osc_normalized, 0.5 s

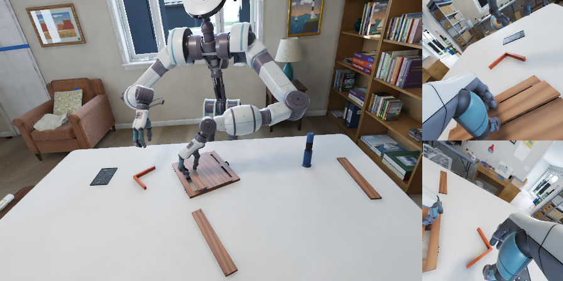R 556 -253 176, 0 0 -100, 100 0 0, 47, tips 21 24 153, 30 91 154, 6 91 154. L 591 2 52, -2 1 -100, -70 71 3, 24, tips 22 -39 152, 30 -81 153, 6 -87 154. Base. Camera 1489 433 760, -83 -28 -49, -28 96 -9

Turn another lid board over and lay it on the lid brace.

[0.000, 0.000, 0.000, 0.000, 0.000, 0.000, 0.21, 0.000, 0.000, 0.000, 0.000, 0.000, 0.000, 0.000, 0.000, 0.000, 0.010, -0.013, -0.049, -0.014, -0.001, 0.000, 0.84, 0.000, 0.000, 0.000, 0.000, 0.000, 0.000, 0.000, 0.000, 0.000, 0.000, 0.000, 0.000]
